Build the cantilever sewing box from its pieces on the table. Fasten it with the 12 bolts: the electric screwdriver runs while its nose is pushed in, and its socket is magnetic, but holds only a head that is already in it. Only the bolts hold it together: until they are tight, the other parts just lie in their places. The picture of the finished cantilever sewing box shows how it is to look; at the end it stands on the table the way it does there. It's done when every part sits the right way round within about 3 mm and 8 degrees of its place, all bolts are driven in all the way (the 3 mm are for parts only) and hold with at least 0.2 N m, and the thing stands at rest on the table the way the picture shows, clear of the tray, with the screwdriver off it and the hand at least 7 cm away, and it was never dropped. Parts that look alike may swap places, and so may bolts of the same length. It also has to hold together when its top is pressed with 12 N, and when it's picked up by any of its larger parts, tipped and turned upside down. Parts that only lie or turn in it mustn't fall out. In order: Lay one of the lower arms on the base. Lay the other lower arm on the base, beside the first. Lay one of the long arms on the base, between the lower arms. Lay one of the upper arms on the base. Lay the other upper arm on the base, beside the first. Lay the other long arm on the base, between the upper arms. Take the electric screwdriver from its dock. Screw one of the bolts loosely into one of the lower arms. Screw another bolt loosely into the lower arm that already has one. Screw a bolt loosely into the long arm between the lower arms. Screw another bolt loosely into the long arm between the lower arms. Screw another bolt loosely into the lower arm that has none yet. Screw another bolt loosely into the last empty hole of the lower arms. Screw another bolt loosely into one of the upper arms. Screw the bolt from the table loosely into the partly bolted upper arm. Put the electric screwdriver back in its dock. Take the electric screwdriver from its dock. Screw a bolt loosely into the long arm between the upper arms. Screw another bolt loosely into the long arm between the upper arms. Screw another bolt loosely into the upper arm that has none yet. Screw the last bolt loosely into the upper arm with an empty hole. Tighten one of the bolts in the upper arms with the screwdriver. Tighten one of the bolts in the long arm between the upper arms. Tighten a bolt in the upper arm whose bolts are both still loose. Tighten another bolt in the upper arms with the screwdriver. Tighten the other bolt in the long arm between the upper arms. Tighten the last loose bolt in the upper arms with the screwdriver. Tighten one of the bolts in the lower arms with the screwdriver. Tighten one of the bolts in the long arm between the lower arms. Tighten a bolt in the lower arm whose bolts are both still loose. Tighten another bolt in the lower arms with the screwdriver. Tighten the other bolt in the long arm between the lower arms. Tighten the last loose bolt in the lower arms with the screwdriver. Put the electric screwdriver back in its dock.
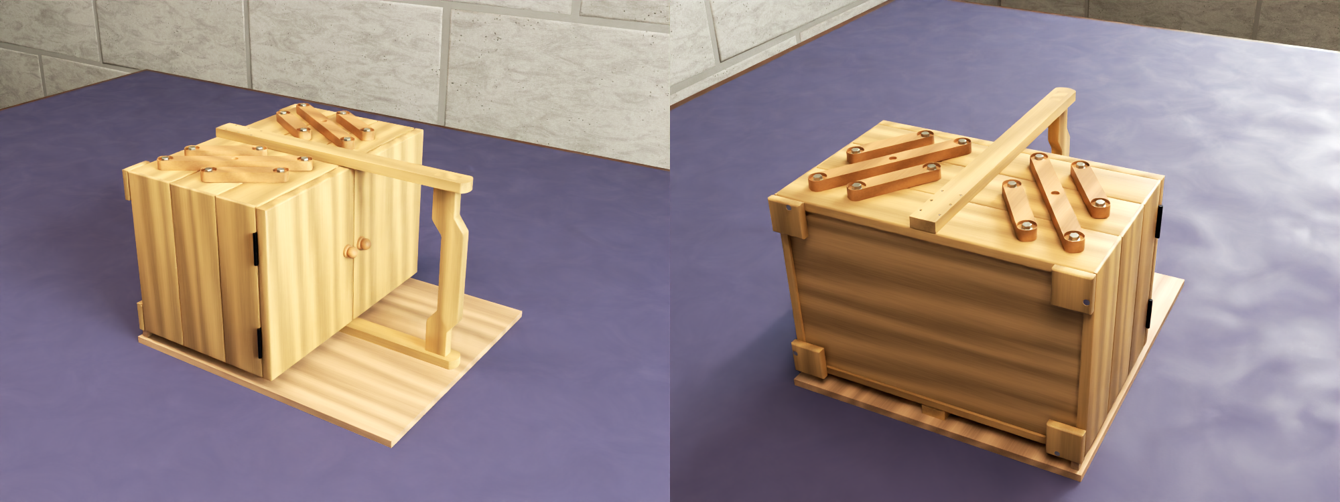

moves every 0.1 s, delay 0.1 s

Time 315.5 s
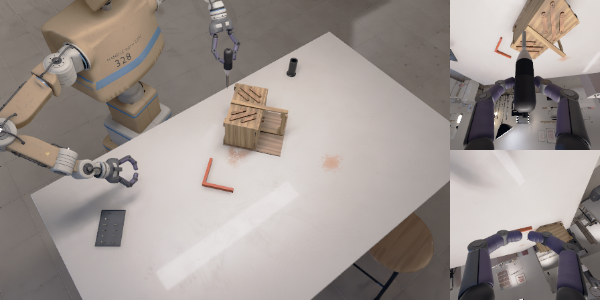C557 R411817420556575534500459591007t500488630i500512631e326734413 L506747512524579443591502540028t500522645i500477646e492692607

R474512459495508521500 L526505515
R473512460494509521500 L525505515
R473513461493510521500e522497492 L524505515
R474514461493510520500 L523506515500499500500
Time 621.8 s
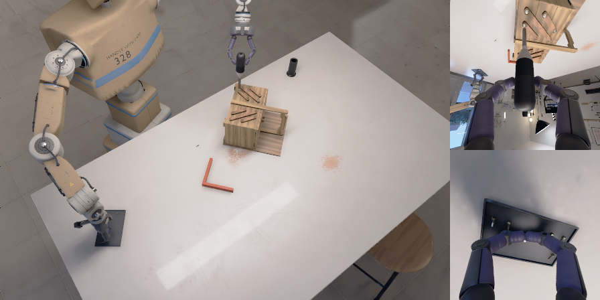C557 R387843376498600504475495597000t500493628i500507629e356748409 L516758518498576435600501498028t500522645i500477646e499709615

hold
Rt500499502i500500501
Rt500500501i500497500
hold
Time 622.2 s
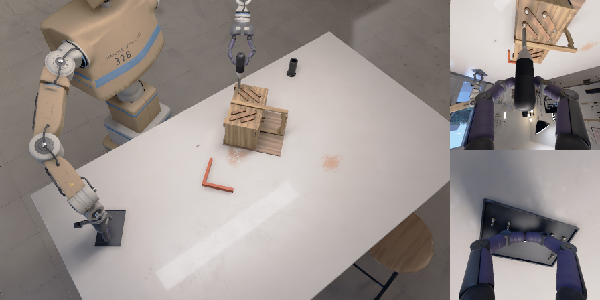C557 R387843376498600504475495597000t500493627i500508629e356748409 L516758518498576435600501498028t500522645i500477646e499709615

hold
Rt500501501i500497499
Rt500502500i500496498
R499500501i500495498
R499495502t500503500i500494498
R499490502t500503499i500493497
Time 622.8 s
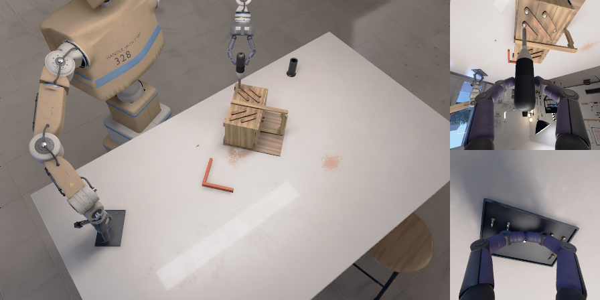C557 R387843376498600505475495597000t500493628i500507629e356748409 L516758518498576435600501498028t500522645i500477646e498709615

R499487501t500505498i500492496
R499488501
R499492502t500506497i500492495
hold
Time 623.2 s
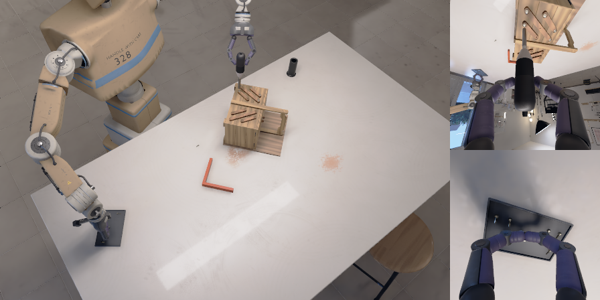C557 R387839376498600504475495597000t500493629i500507630e354746408 L516758518498576435600501498028t500522645i500477646e498709615

Ri500491495
hold
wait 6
R500496501 L499497502
R500490501 L499496502
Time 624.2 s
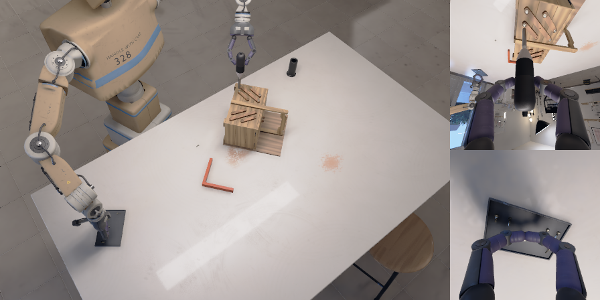C557 R387839376498600504475495597000t500493629i500507630e354746408 L516758518498576435600501498028t500522645i500477646e498709615

R501483506501500498500 L498493501
R504477517503499495500 L497490501
R508476528505499491500e474486499 L494488500
R511480539508499487500 L489487496
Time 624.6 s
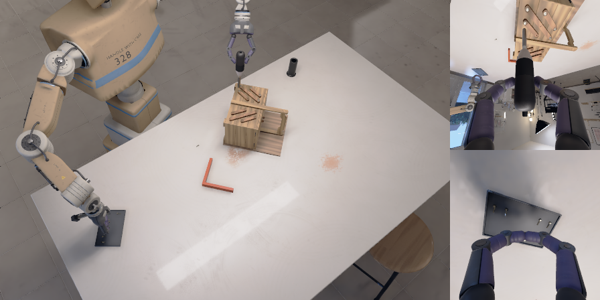C557 R389831380503600507474494596000t500493629i500507630e349743408 L515755518498576435600501498028t500522645i500477646e498708615

R513484547510498485500 L484487493
R514485550510498483500 L481486491
R515485551510498482500 L478486491500499500500
R515484550510498483500 L478486490
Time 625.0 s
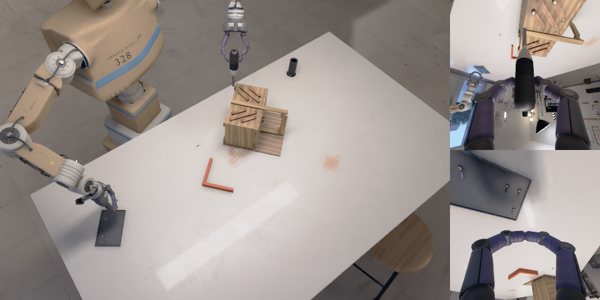C557 R397824403528594521469488594000t500493629i500506630e331736411 L506750513499576435600501499028t500522645i500477646e498705612

R515484548510498483500 L478486489
R515485548510498482500 L478486489
R515484549510498482500 L476487489499500500500e498488489
R515483549509499482500 L476489490
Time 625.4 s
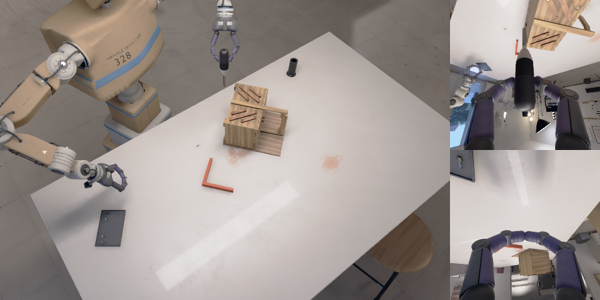C557 R405818424549580534462484591000t500493629i500506630e323731414 L497745508499576435600501500028t500522645i500477646e497700607

R518483548509499481500 L476491490
R522484546509499481500i500492495 L475493489
R526485542508499481500 L476493489
R529486540508499482500 L476494490500499500500
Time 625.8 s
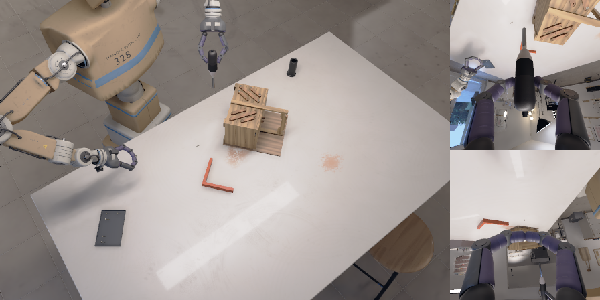C557 R413811442565563542457484589000t500493629i500506630e322731415 L487742503499576435600501500028t500522645i500477646e496697602

R531487539508500482500 L475494490
R534487537508500482500 L474495490
R536486537508500481500 L473498489499500501500
R537486535508500482500 L474499488
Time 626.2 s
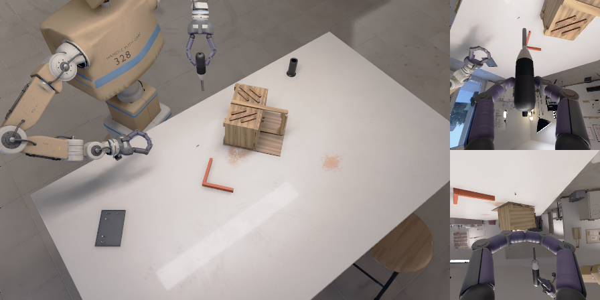C557 R428805458578538549452486587000t500493629i500506630e328741413 L476741498500576435600501501028t500522645i500477646e494694595

R538486534507501482500 L475500489
R538486535507501482500 L476500490
R538487536507501482500 L479501492500499500500
R538487536507502482500 L485505494
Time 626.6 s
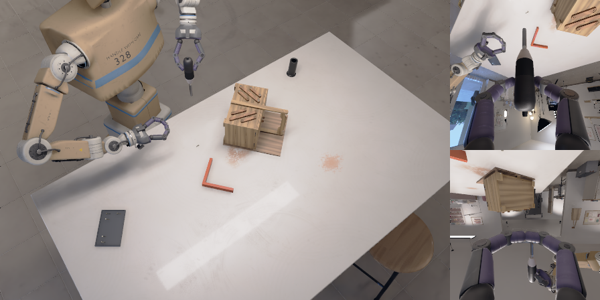C557 R447798474585507552449490585000t500494629i500506630e343764417 L465742492500576435600501502028t500522645i500477646e491690584

R537487535507502483500 L490508496499500500500e498500491
R533488532506502485500 L495509499
R527489527505502488500e530527524 L498507501
R518492519503502492500 L499504502
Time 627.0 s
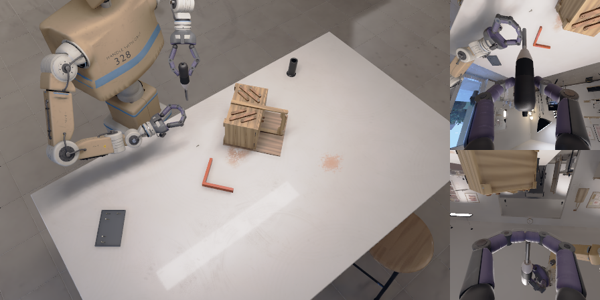C557 R462793487585483550449494586000t500494629i500506630e357780428 L462746491500575434600501502028t500522645i500477646e491691582

R510495511501501495500 L500502502
R503498505
hold
hold
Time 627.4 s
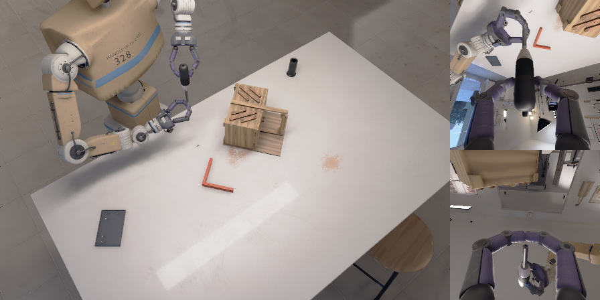C557 R465791490585478549449495586000t500494629i500506630e361783431 L463747491500575434600501502028t500522645i500477646e491692582

hold
hold
Rt500502498i500495497
Rt500501499i500497499
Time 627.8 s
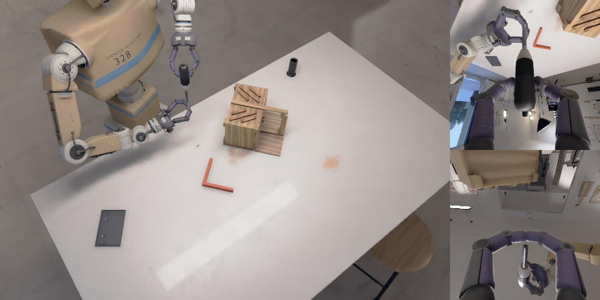C557 R465791490585479549449495586000t500494629i500506630e361783431 L463747491500575434600501502028t500522645i500477646e491692582

Ri500497498
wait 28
L499498501500501500500
L500498501500504500500
L501499501500507500500
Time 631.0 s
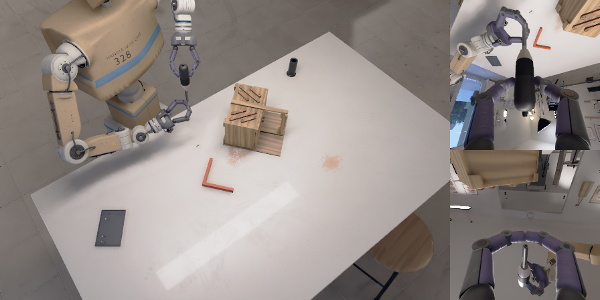C557 R465791490585479549449495586000t500494629i500506630e360783431 L463747491499575434600501500028t500522645i500477646e491693582

L501499501500512500500
L502499501500514500500
L502499501499512500500
L500499501499508500500
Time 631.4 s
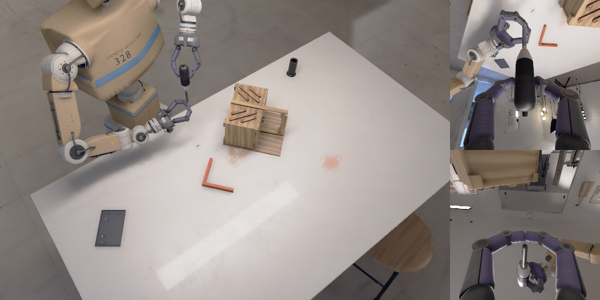C557 R465792490585479549449495586000t500494629i500506630e360783431 L463748490489576436599501485028t500522645i500477646e494696584

hold
L499498501500501500500
hold
hold
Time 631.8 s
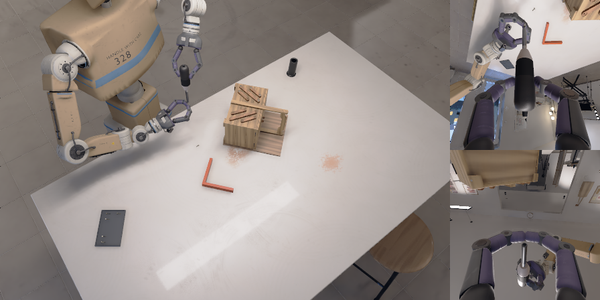C557 R465791490585479549449495586000t500494629i500506630e360783431 L463748490484575436597502478028t500522645i500477646e495697585

hold
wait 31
L500500502
L501502502
L500503502
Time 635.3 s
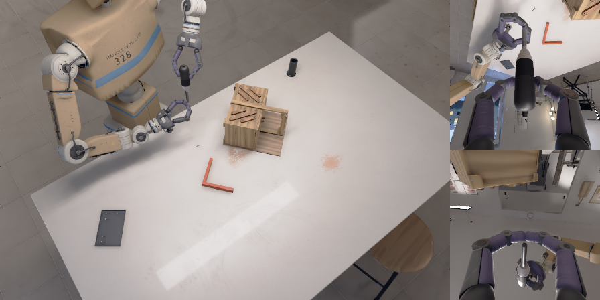C557 R465791490585479549449495586000t500494629i500506630e360783431 L463748490484575436597502478028t500522645i500477646e495698585

L499502501
R500498501 L499502501
L499501501
L500500502
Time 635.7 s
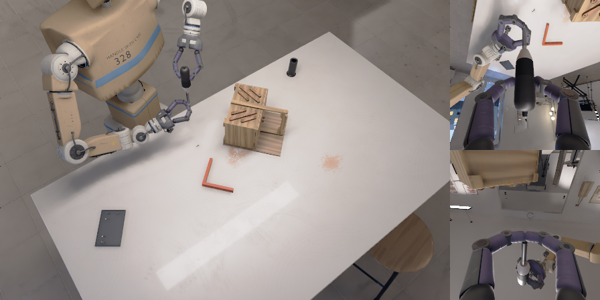C557 R465791490585479549449495586000t500494629i500506630e361783431 L463751490484575436597502478028t500522645i500477646e495699585

L499500502
hold
L499499501
L499499501
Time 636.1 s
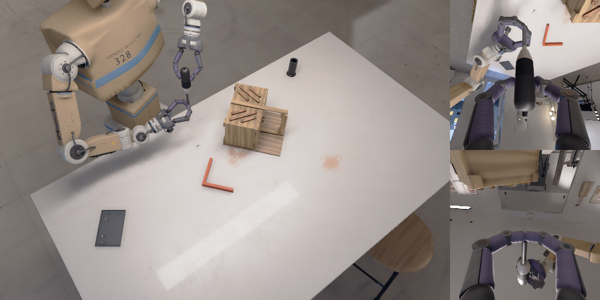C557 R465791490585479549449495586000t500494629i500506630e361783431 L463751491484575436597502478028t500522645i500477646e496699585

L498499500
hold
hold
hold
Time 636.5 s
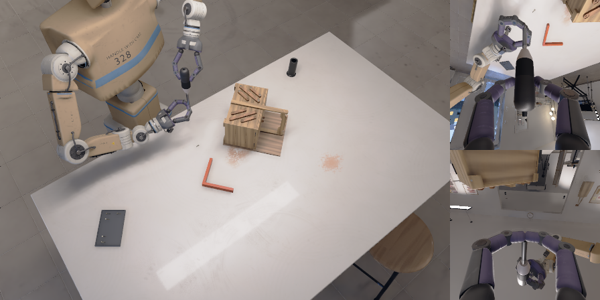C557 R465791490585479549449495586000t500494629i500506630e361783431 L463751490484575436597501478028t500522645i500477646e496699584

hold
L499499502
L500500502
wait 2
L499498501
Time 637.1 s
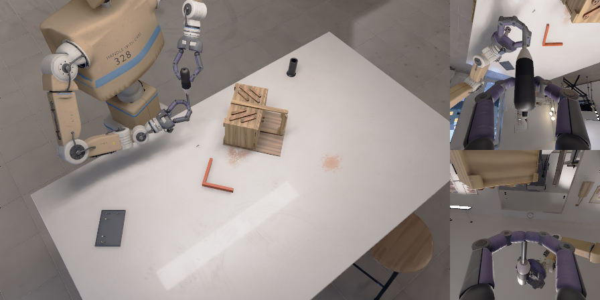C557 R465791490585479549449495586000t500494629i500506630e361783431 L463752490484575436597502478028t500522645i500477646e496700585

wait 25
R499499501i500498499 L498499501
Rt500501500i500499500
Rt500499500i500501500
Rt500496500i500503500
Rt500494500i500505500
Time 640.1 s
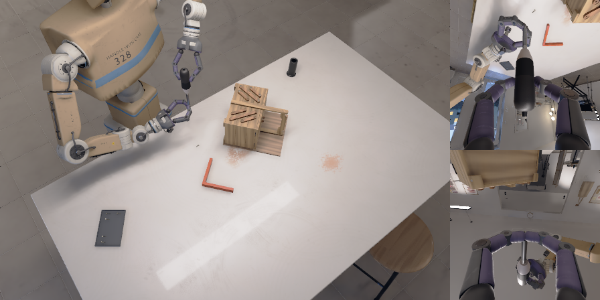C557 R465791490585478549449495586000t500493629i500507630e361783431 L463752490484575436597501478028t500522645i500477646e496700584

Rt500494500i500508500
Rt500496501
Ri500504501
Rt500499501
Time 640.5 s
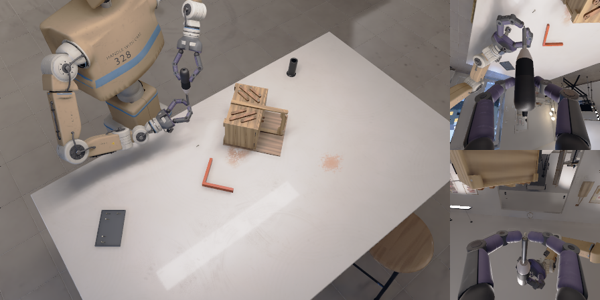C557 R465791490585479549449495586011t500487629i500514630e361783431 L463752490484575436597502478028t500522645i500477646e496700584

hold
R498499500 L500498502
R494500498i500499500 L502497502
R489502494501500501500t500501500 L503496503
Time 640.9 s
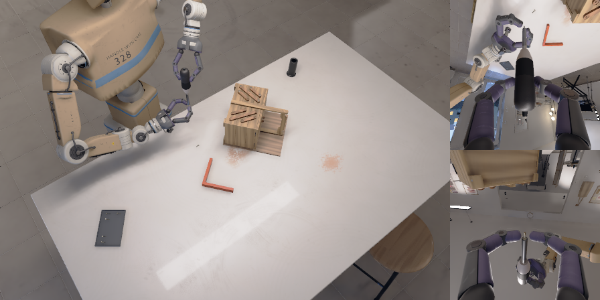C557 R464792490585479549449495586012t500486630i500515631e360782430 L463752490484575436597502478028t500522645i500477646e496700585

R482505485503499505500t500503499i500496498 L505495503500499500500
R477507477507498511500t500505497i500493496 L506495503500498500500
R475508467513498521500t500507496i500490494 L510495504500498500500
R475509460518498529500i500492496 L514494505500497500500
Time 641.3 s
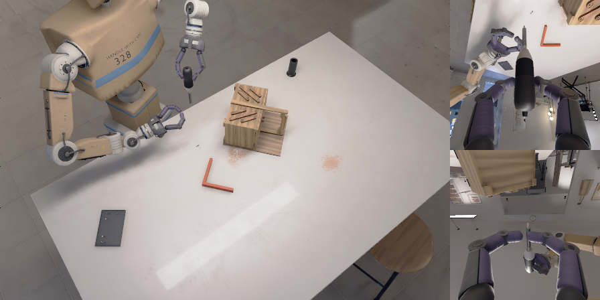C557 R455796479587489548451476583001t500491628i500508627e349775424 L467751491485575436598502480028t500522645i500477646e496700587

R474510460520500532500t500497502i500503503 L518493507500497499500
R474511461520502533500 L520493508500497499500
R475511460521504533500t500496503 L522492509500496500500
R476511459521507532500 L523492509500495500500
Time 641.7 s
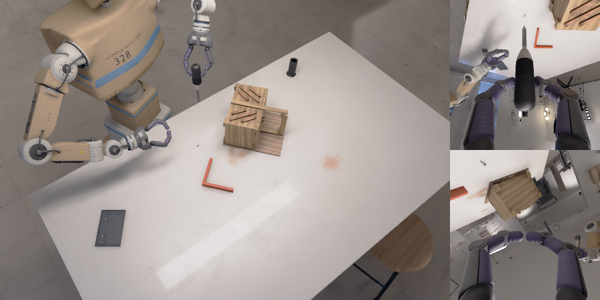C557 R443803461587517547477432569005t500488629i500510630e336758416 L476748494489576436599501485028t500522645i500477646e497700591

R475511459520510532500 L523492509500495500500
R474511460519512532500 L522494510500496500500
R474509460518514531500i500501500 L524494510500496500500
R475510461518516530500 L524495510500496499500
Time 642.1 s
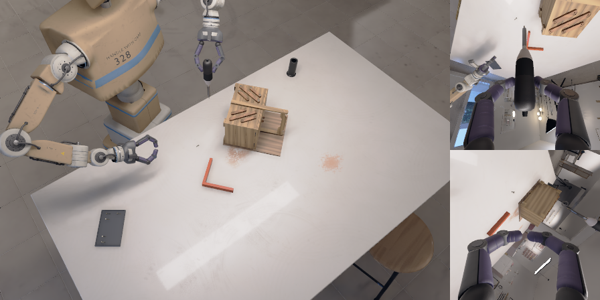C557 R430809443580544540525414544007t500488630i500511630e328742413 L487746497493576435600502492028t500522645i500477646e497700596

R476510461517519530500 L524496509500495499500e499498508
R475510459516521530500 L524497508500495500500
R475510460515523529500 L524498509500496500500
R476511460513524528500 L524500510500496500500
